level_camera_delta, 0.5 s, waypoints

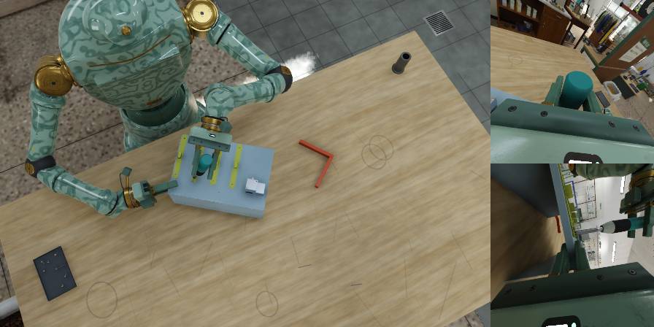R -229 1256 348, 96 -1 29, -1 -100 0, 12. L -120 1071 330, -22 29 -93, -94 -32 13, 34. Base. Camera 1384, 0 95 32, 100 0 0

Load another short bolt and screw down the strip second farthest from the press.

R500505499500500501488 L506501499501500501466 B500500500
